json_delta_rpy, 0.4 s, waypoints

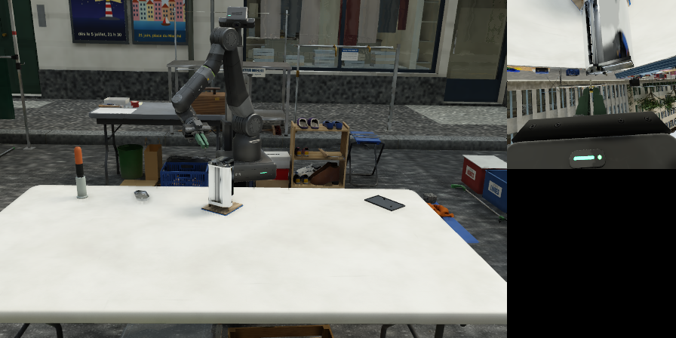R 407 -270 1020, 87 23 -43, -26 97 0, 6. Base. Camera 2240 -551 1518, -92 25 -31, 25 97 2

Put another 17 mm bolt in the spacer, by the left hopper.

{"arm": {"position": {"x": 4.1, "y": 1.0, "z": -4.0}, "rotation": {"roll": 0.1, "pitch": 0.3, "yaw": -0.4}, "grip": 0.00}, "base": {"forward": 0.0, "left": 0.1, "turn_left": 0.0}}
